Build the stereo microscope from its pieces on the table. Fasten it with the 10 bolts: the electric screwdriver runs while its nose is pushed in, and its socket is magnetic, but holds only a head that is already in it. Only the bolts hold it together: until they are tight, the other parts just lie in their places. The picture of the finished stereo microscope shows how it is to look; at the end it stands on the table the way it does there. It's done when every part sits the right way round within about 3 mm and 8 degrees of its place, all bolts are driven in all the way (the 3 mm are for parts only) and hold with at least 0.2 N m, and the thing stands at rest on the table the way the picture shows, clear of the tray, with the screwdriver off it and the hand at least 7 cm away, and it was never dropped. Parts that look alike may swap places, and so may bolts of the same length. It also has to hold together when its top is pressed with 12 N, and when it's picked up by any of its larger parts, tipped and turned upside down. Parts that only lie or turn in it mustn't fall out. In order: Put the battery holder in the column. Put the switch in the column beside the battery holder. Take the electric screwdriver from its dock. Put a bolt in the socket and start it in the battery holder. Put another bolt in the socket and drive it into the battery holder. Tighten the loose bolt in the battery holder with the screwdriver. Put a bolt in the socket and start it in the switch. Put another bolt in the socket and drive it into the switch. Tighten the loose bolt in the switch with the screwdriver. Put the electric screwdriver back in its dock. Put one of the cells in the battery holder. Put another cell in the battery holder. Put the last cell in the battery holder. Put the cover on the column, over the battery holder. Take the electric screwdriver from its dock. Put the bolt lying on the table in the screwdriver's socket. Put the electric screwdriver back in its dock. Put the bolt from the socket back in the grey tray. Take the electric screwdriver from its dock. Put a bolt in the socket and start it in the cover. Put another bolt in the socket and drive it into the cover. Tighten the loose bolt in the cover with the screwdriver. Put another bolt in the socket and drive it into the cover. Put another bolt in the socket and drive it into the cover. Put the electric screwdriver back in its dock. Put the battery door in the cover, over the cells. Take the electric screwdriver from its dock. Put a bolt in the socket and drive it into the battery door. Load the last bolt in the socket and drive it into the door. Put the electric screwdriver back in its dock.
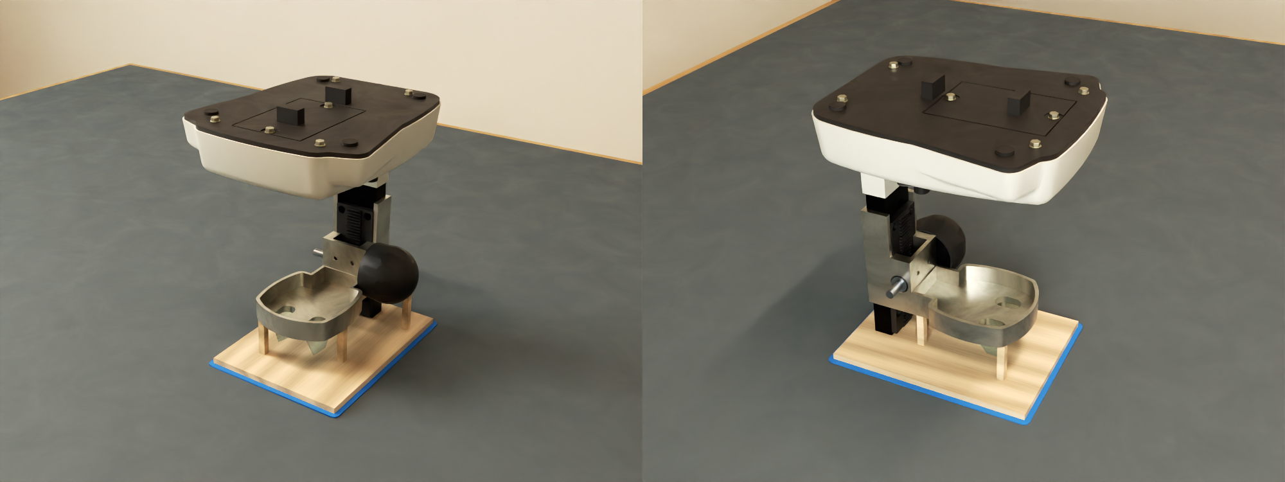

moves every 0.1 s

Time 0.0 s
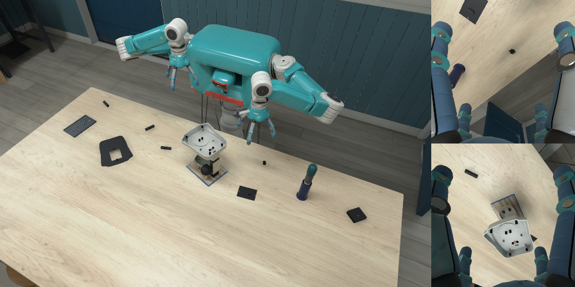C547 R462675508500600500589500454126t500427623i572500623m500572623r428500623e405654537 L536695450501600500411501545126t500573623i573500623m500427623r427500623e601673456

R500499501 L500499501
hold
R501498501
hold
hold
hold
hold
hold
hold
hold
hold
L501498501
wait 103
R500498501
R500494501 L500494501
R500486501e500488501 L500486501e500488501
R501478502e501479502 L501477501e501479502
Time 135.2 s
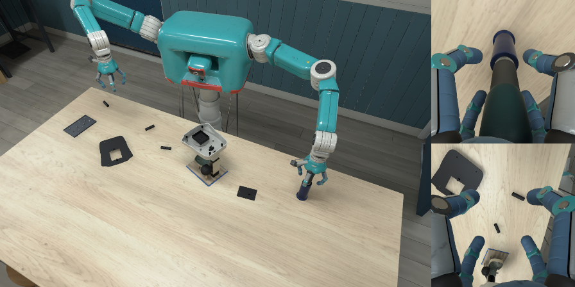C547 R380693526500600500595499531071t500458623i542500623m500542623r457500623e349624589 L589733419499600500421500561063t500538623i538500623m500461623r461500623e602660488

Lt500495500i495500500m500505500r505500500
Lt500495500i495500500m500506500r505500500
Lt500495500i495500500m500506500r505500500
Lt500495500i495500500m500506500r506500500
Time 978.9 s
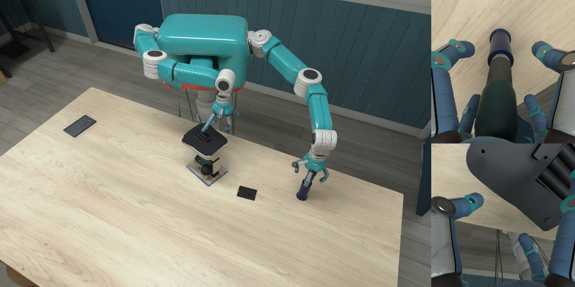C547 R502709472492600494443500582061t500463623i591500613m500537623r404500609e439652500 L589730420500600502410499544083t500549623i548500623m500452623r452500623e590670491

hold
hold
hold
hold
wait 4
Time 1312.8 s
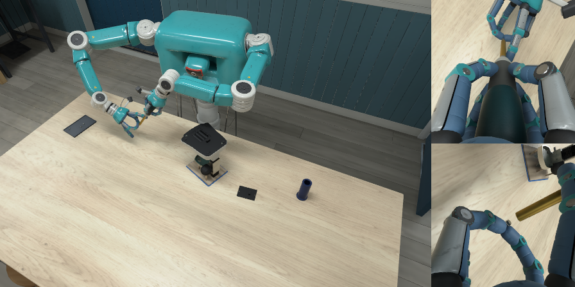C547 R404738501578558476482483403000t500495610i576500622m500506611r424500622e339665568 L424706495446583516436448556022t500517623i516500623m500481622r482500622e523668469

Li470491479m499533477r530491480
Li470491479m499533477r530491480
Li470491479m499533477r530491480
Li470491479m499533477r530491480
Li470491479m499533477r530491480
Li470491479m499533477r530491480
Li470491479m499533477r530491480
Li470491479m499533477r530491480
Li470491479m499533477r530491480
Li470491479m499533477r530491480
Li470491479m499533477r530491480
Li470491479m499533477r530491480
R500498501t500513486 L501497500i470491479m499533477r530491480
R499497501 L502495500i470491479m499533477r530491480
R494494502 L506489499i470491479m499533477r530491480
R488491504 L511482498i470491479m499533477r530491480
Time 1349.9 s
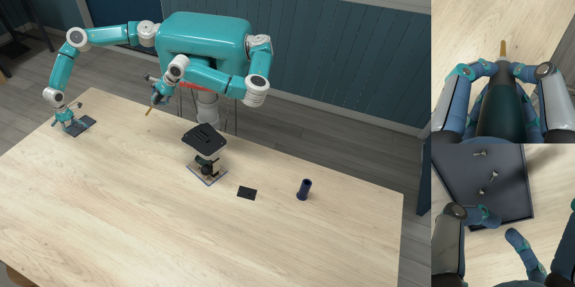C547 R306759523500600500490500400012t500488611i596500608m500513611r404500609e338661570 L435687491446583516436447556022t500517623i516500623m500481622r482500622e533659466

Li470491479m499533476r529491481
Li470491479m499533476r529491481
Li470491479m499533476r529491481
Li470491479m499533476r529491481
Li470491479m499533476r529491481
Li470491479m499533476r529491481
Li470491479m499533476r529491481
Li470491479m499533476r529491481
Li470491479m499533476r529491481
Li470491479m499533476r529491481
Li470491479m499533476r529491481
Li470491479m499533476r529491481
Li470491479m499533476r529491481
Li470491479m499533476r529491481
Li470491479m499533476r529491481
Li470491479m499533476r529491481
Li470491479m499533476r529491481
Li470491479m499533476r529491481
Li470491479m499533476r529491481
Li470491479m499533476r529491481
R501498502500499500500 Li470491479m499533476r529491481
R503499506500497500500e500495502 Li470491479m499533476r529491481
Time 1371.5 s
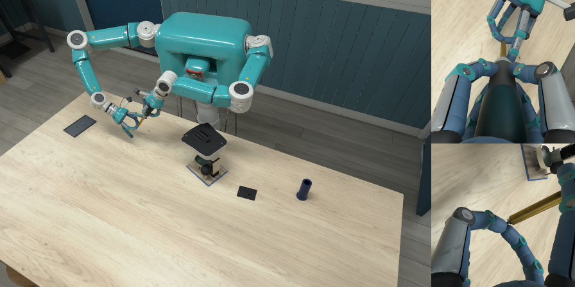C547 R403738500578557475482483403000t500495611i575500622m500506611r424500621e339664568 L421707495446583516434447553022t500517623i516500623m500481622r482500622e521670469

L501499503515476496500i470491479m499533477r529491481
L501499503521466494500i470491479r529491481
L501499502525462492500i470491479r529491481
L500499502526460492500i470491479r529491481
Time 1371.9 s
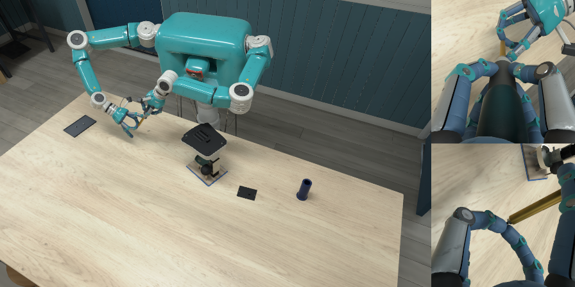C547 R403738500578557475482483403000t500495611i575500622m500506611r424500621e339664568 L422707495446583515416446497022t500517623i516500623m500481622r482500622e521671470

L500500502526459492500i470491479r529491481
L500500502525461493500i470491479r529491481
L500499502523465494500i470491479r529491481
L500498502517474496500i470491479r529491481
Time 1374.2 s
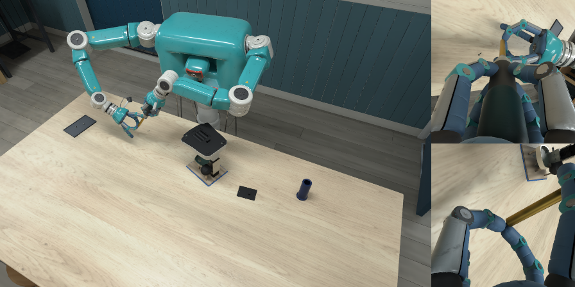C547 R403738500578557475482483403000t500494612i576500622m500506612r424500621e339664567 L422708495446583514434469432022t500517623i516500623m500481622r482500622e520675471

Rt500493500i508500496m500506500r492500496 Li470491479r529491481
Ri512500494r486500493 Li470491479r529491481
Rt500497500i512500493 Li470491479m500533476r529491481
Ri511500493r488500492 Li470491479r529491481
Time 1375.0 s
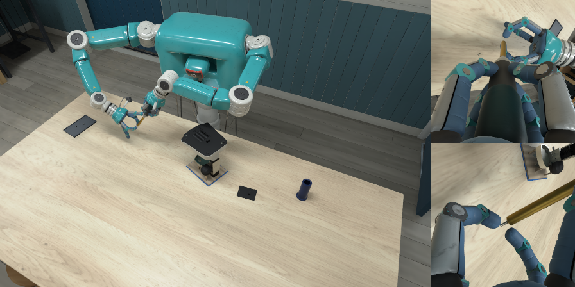C547 R403738500578557475482483403012t500487612i594500611m500513612r406500611e339664568 L422707495446583514434469432022t500517623i516500623m500481622r482500622e520675470

R486489506r498500498 L513481497499502499500i470491479r529491481
R474492510501500505500i502500498 L523473493494508497500i470491479m500533477r529491481
R463499513503500509500i502500498 L533469491488516495500i470491479r529491481
R456505515504500512500i502500498r499500499 L539467490485523493500i470491479r529491481
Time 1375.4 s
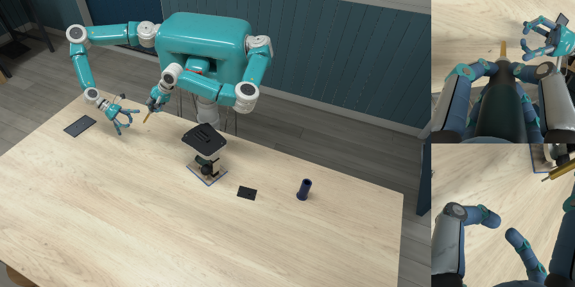C547 R392736504574563477483484403012t500487612i593500611m500513612r404500609e338659573 L432698492451586513425466444022t500517623i516500623m500481622r482500622e526667467

R453509517505500514500 L541467491483527491500i470491479r529491481
R449511517505500515500 L543466490483530489500i470491479r529491481
R448511517505500514500i502500498 L544465489484531489500i470491479r529491481
R448510516504500514500 L544465487486531489500i470491479r529491481
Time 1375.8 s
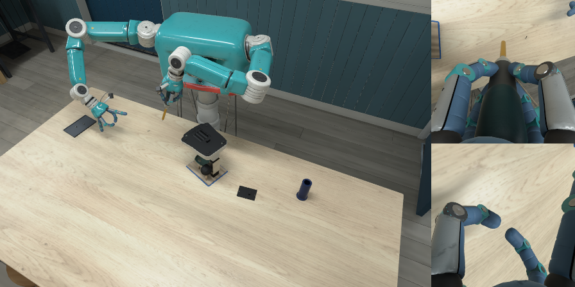C547 R372741510561577481485487402012t500487612i592500612m500513612r404500608e338655578 L448686488467594509407469482022t500517623i516500623m500481622r482500622e534654466

R447510517504500515500i502500498 L545465485488532488500i470491479r529491481
R448509518505500515500i504500496 L546470486489533487500i470491479r529491481e520473502
R449509518505500515500i505500496 L547475487490534486500i470491479r529491481e526464505
R449509518505500515500 L543488489493531487500i470491479r529491481e526469505
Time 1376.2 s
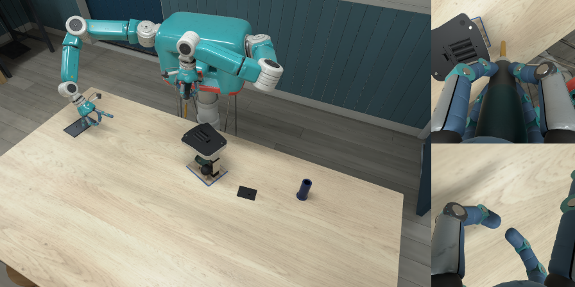C547 R349746517543589486488491401012t500487612i592500613m500513612r404500608e338653580 L468674482487599503406487533022t500517623i516500623m500481622r482500622e544641467

R450509518505500515500 L535502493496525489500i470491479r529491481e523480505
R449510517505500515500 L521511496498515493500i470491479m500533476r529491481
R448512517504500515500 L509512499499506497500i470491479r529491481
R449514517504500514500 L502507501i470491479r529491481
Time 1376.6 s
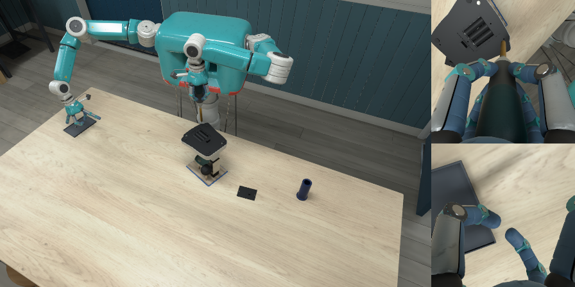C547 R323752525520598494490496401012t500487612i596500609m500513612r404500608e338654580 L481676479501600499421501561022t500517623i516500623m500481622r482500622e551637467

R453517518505500514500 L500501502i470491479r529491481
R459517515504500513500 Li470491479r529491481
R468514511502500510500 Li470491479r529491481
R480508507502501506500 Li470491479r529491481
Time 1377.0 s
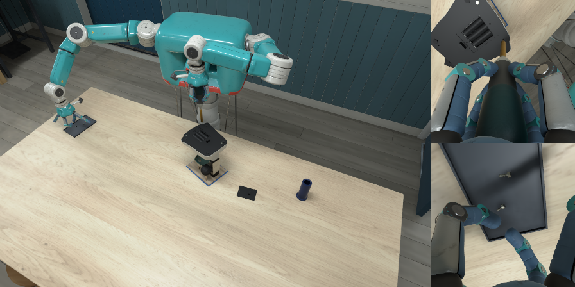C547 R305759532502600499490499400012t500487612i596500609m500513612r404500608e338659576 L481677479501600499421501561022t500517623i516500623m500481622r482500622e551638467

R492502503 Li470491478r529491481
R499499501500500501500 Li470491478r529491481
R501498501 Li470491478r529491481
Li470491479r529491481
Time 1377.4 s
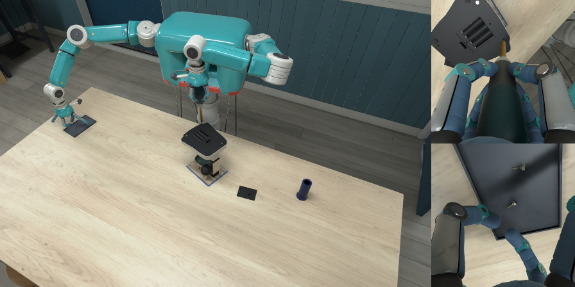C547 R303760532500600500490500401012t500487612i596500609m500513612r404500608e338660576 L481677479501600499420501561022t500517623i516500623m500481622r482500622e550638467

Li470491479r529491481
Li470491479r529491481
Li470491479r529491481
Li470491479r529491481
Li470491479r529491481
Li470491479r529491481
Li470491479r529491481
Li470491479r529491481
Li470491479r529491481
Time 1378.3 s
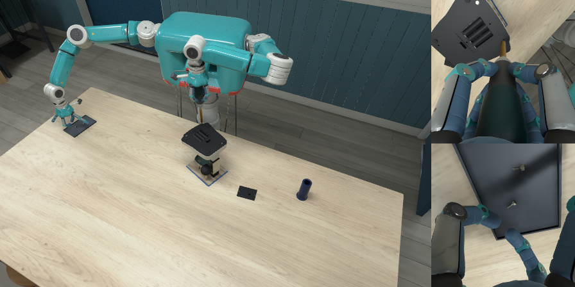C547 R303760532500600500490500401012t500487612i596500609m500513612r404500608e338660576 L481677479501600499420501561022t500517623i516500623m500481622r482500622e550638467

Li470491479r529491481
Li470491479r529491481
Li470491479r529491481
Li470491479r529491481
Li470491479r529491481
L500499501i470491479r529491481
L501501501i470491479r529491481
L501502501i470491479r529491481
L501503501i470491479r529491481e503500500
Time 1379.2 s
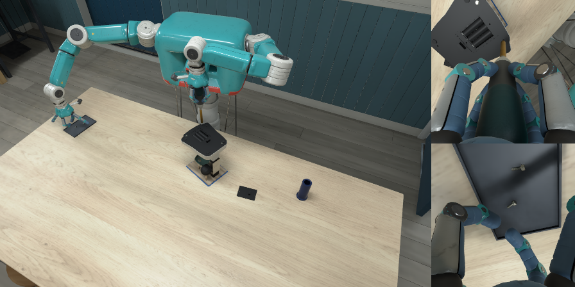C547 R303760532500600500490500401012t500487612i596500609m500513612r404500608e338660576 L481678479501600499420501561022t500517623i516500623m500481622r482500622e551638467

L501503501500500501500i470491479r529491481
L501502501i470491479r529491481
L501501501i470491479r529491481
L500501501i470491479r529491481
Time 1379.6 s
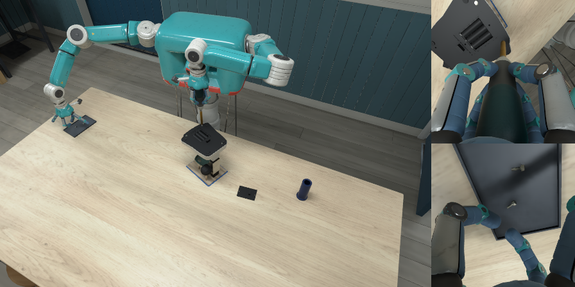C547 R303760532500600500490500401012t500487612i596500609m500513612r404500608e338660576 L481681479500600499420501561022t500517623i516500623m500481622r482500622e552639467

L500501501i470491479r529491481
L500501501i470491479r529491481
L501501501i470491479m500533477r529491481
L501501501i470491479r529491481
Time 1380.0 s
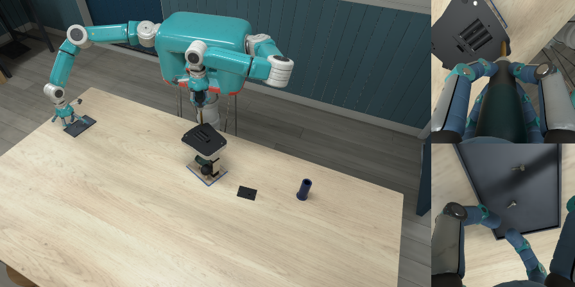C547 R303760532500600500490500401012t500487612i596500609m500513612r404500608e338660576 L481682479500600499420501561022t500517623i516500623m500481622r482500622e552640467

L500498501i470491479r529491481
Li470491479r529491481
L500498500i470491478r529491481
Li470491479r529491481
Li470491478r529491481
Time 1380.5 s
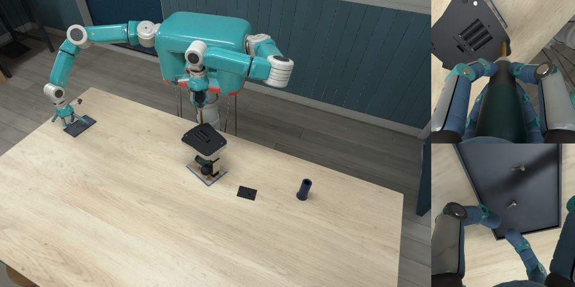C547 R303760532500600500490500401012t500487612i596500609m500513612r404500608e338660576 L481682479500600499420501561022t500517623i516500623m500481622r482500622e552640467

Li470491478r529491481
Li470491478r529491481
Lt500479487i470491479r529491481
L501499501i470491479r529491481
L500500501i470491479r529491481
L500498501i470491479r529491481
Li470491478r529491481
Li470491479r529491481
Li470491479r529491481
Li470491479r529491481
Li470491479r529491481
Li470491479r529491481
Li470491479r529491481
Li470491479r529491481
L501500501i470491479r529491481
L501501501i470491479r529491481
L500502500i470491478r529491481
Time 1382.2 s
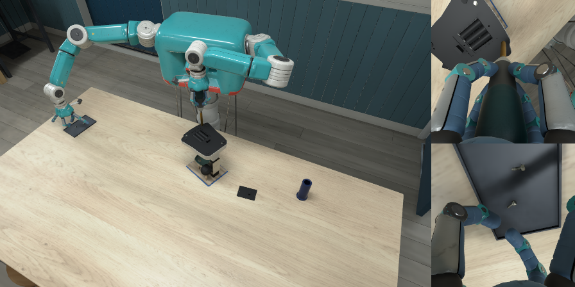C547 R303760532500600500490500401012t500487612i596500609m500513612r404500608e338660576 L481682479500600499420501561022t500517623i516500623m500481622r482500622e552640467

L500503500i470491478r529491481
Li470491478r529491481
L501502501i470491479r529491481
L501502501i470491479r529491481
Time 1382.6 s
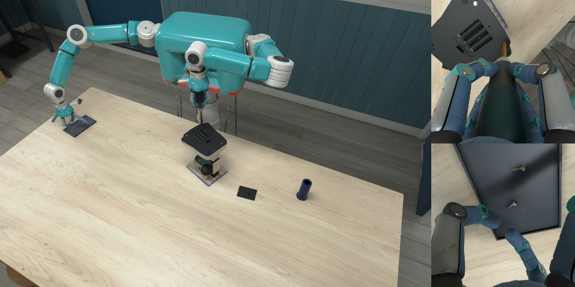C547 R303760532500600500490500401012t500487612i596500609m500513612r404500608e338660576 L481683479500600499420501560022t500517623i516500623m500481622r482500622e552640467

L501503501i470491479m500532478r529491482
Li470491479r529491482
L500503500i470491479r529491482
Li470491479m500533477r529491481
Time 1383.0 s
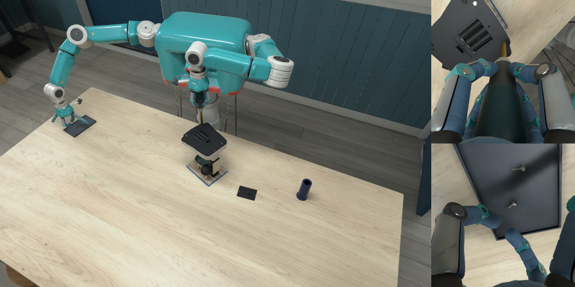C547 R303760532500600500490500401012t500487612i596500609m500513612r404500608e338660576 L481683479500600499420501560022t500517623i516500623m500481622r482500622e552640467

L501503501i470491479r529491481
L501503501i470491479m500532478r529491482
Li470491479r529491482
L500503501i470491479r529491482
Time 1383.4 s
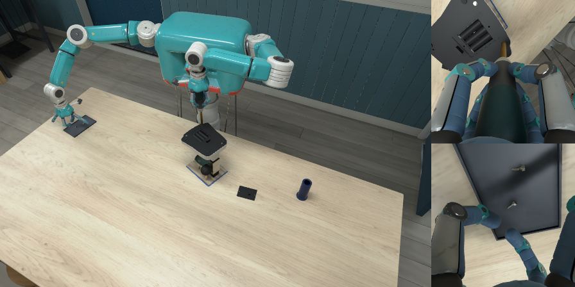C547 R303760532500600500490500401012t500487612i596500609m500513612r404500608e338660576 L481683479500600499420501560022t500517623i516500623m500481622r482500622e552640467

Li470491479r529491482
L501504501i470491479r529491482
Li470491479r529491482
L501503500i470491479r529491482
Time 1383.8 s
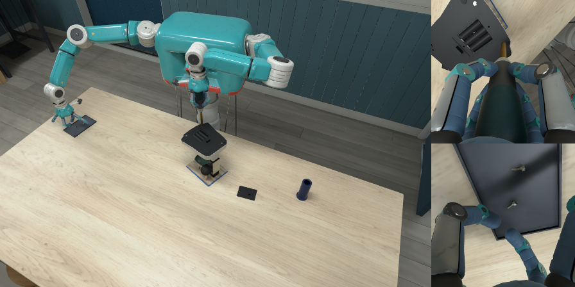C547 R303760532500600500490500401012t500487612i596500609m500513612r404500608e338660576 L481684479500600499420501560022t500517623i516500623m500481622r482500622e552641467

Li470491479r529491482
Li470491479r529491482
Li470491479r529491482
L500503501i470491479r529491482
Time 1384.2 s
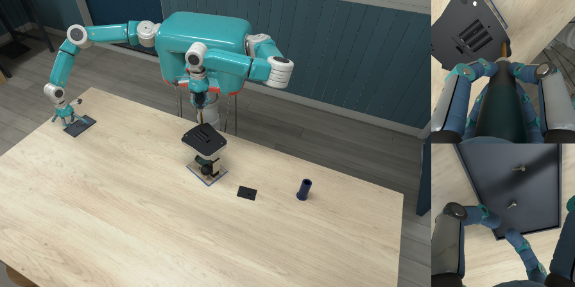C547 R303760532500600500490500401012t500487612i596500609m500513612r404500608e338660576 L481684479500600499420501560022t500517623i516500623m500481622r482500622e552641467

L500504501i470491479r529491482
Li470491479r529491482
L501503501i470491479r529491482
R500499500 Li470491479r529491482
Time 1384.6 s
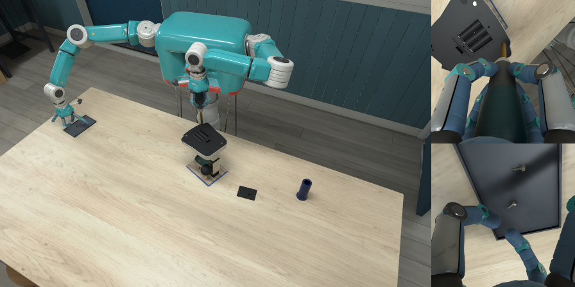C547 R303760532500600500490500401012t500487612i596500609m500513612r404500608e338660576 L481684479500600499420501560022t500517623i516500623m500481622r482500622e552641467

Li470491479r529491482
Li470491479r529491482
L501504500i470491479r529491482
Li470491479r529491482
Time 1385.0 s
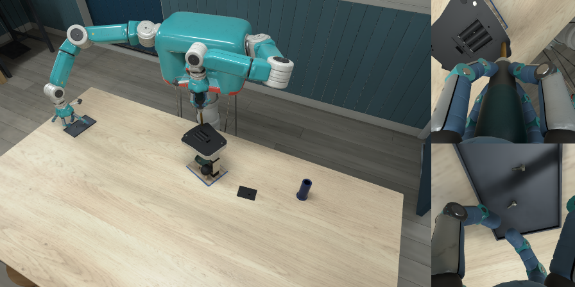C547 R303760532500600500490500401012t500487612i596500609m500513612r404500608e338660576 L481684479500600499420501560022t500517623i516500623m500481622r482500622e552641467

L500503501i470491479r529491482
Li470491479r529491482
Li470491479r529491482
L501504501i470491479r529491482
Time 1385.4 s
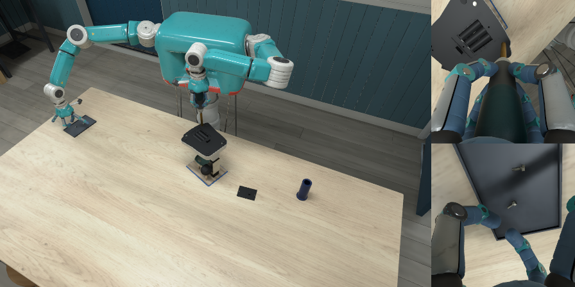C547 R303761532500600500490500401012t500487612i596500609m500513612r404500608e338660576 L481684479500600499420501560022t500517623i516500623m500481622r482500622e552641466

Li470491479r529491482
Li470491479r529491482
L500503500i470491479r529491482
Li470491479r529491482
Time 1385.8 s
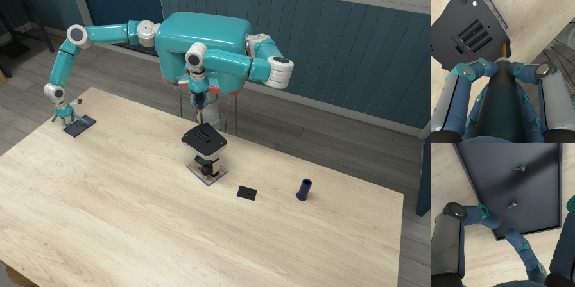C547 R303760532500600500490500401012t500487612i596500609m500513612r404500608e338660576 L481684479500600499420501560022t500517623i516500623m500481622r482500622e552641466

Li470491479r529491482
L501504501i470491479r529491482
Li469491479r529491482
Li470491479r529491482
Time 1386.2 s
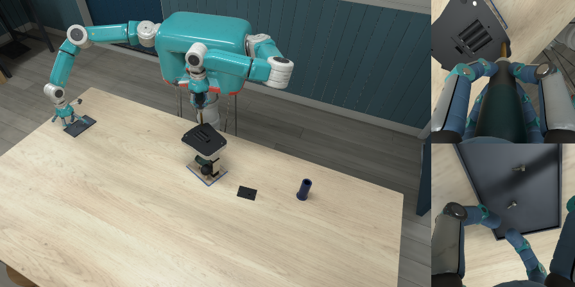C547 R303760532500600500490500401012t500487612i596500609m500513612r404500608e338660576 L481684479500600499420501560022t500517623i516500623m500481622r482500622e552641466

Li470491479r529491482
Li470491479r529491482
L500503500i470491479r529491482
Li470491479r529491482
Li470491479r529491482
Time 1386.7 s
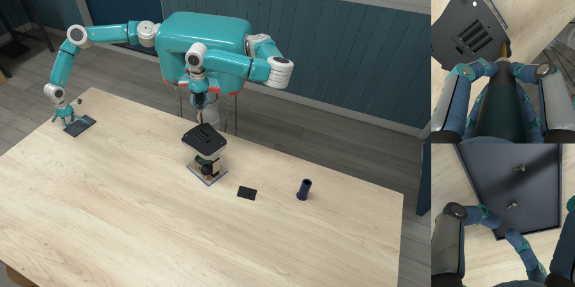C547 R303760532500600500490500401012t500487612i596500609m500513612r404500608e338660576 L481684479500600499420501560022t500517623i516500623m500481622r482500622e552641466

Li470491479r529491482
L501504501i470491479r529491482
Li470491479r529491482
Li470491479r529491482
Li469491479r529491482e492534493
Li469491479r529491482
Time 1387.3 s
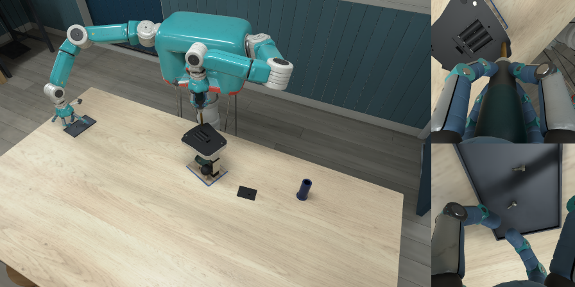C547 R303760533500600500490500401012t500487612i596500609m500513612r404500608e338660575 L481684479500600499421501561022t500517623i516500623m500481622r482500622e550646465

Li469491479r529491482
Li470491479r529491482
Li470491479r529491482
Li469491479r529491482
Li469491479r529491482
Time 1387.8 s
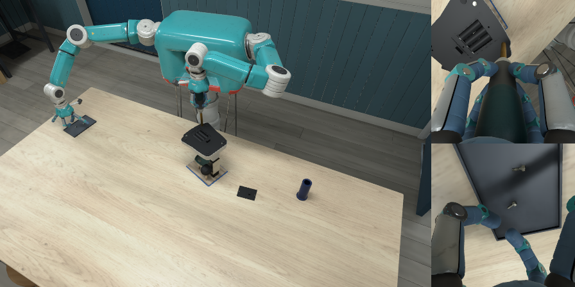C547 R303761533500600500490500401012t500487612i596500609m500513612r404500608e338660575 L481684479500600499420501560022t500517623i516500623m500481622r482500622e550649465

Li470491479r529491481
Li470491479r529491481
Li469491479r529491482
Li469491479r529491482
Li469491479r529491482
Li469491479r529491482
Li469491479r529491482
Li469491479r529491482
Li469491479r529491482
Li469491479r529491482
Li469491479r529491482
Li469491479r529491482
Li469491479r529491482
Li469491479r529491482
Li469491479r529491482
Li469491479r529491482
Li469491479r529491482
Li469491479r529491482
Li469491479r529491482
Li469491479r529491482
Li469491479r529491482
Li469491479r529491482
Li469491479r529491482
Li469491479r529491482
Li469491479r529491482
Li469491479r529491482
Li469491479r529491482
Li469491479r529491482
Li469491479r529491482
Li469491479r529491482
Li469491479r529491482
Li469491479r529491482
Li469491479r529491482
Li469491479r529491482
Li469491479r529491482
Li469491479r529491482
Li469491479r529491482
Li469491479r529491482
Li469491479r529491482
R501500500 L500502500i469491478r529491481
R503504500 L500499501i469491478r529491481e501497500
R506508500 L500494501i469491479r529491482e501490501
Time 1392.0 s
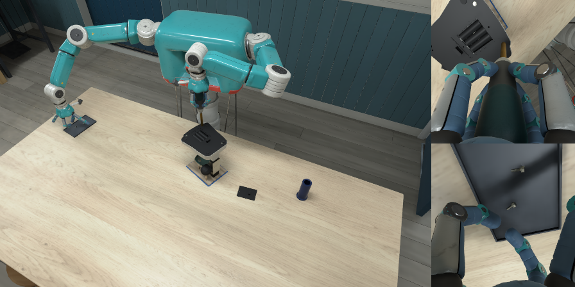C547 R303761532500600500490500401012t500487612i596500609m500513612r404500608e338660575 L481684479500600499420500560022t500517623i516500623m500481622r482500622e550648465

R507511499500499500500 L498486502501500501500i469491479r529491482e502481503
R507512500 L492479505502500503500i469492478r529491481e501475505
R504509501 L478474508503500509500i469492478r529491481e494478505
R501506501 L465479511504500514500i469492478r529491481
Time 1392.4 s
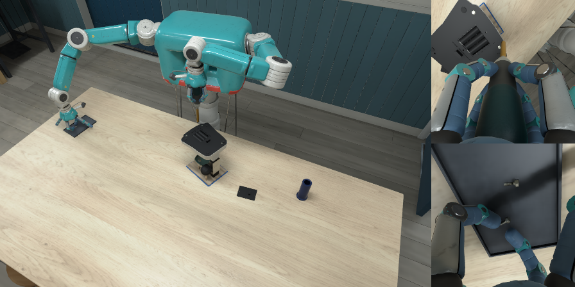C547 R306767532500600500491500400012t500487612i596500609m500513612r404500608e338663573 L476677481494600502420494560022t500517623i516500623m500481622r482500622e549640466

R500504501 L459493511504500516500i469492478r529491481
R501503500 L458506511505500516500i469492478r529491481
R501502501 L455513512506500517500i469492478r529491481
L453517513505500517500i469492478r529491481
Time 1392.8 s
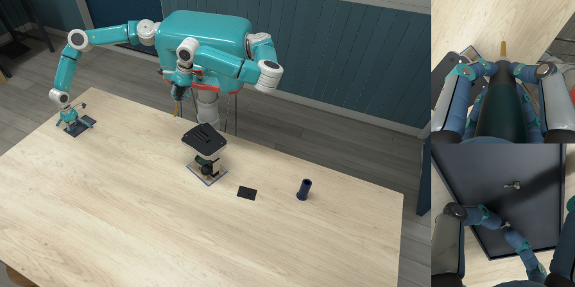C547 R306768532499600500491500400011t500488611i596500609m500512611r404500608e338664573 L460677485474596508424474559022t500517623i516500623m500481622r482500622e541645465

L454520513505500517500i469492478r529491481
Rt500499501 L458519511505500516500i469492478r529491481
Rm500501501 L465516509504500514500i469492478r529491481
L475511507503500511500i469492478r529491481
